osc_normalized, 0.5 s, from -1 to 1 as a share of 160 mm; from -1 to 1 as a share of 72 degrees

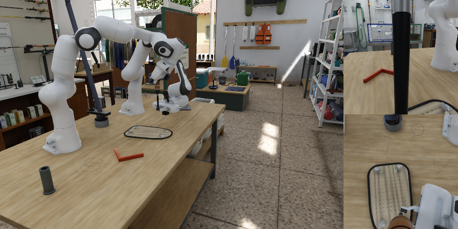R 442 51 343, -57 -2 -82, -2 100 0, 33. L 443 59 157, -26 -97 0, -97 26 0, 14. Camera 1134 -1221 605, -40 86 -32, 91 42 -2

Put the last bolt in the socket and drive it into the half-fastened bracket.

[0.001, -0.001, 0.055, 0.000, 0.000, 0.000, 0.43, 0.000, 0.000, 0.000, 0.000, 0.000, 0.000, 0.56]
